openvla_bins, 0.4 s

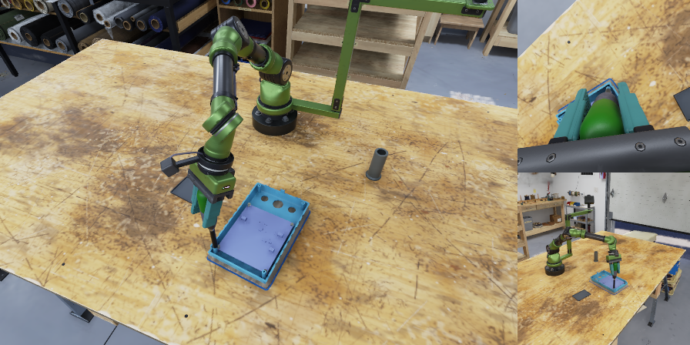R -118 89 667, -25 82 52, -63 -55 56, 37. Camera 1481, -2 -70 -72

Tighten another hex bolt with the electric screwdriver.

128 124 124 129 128 128 75
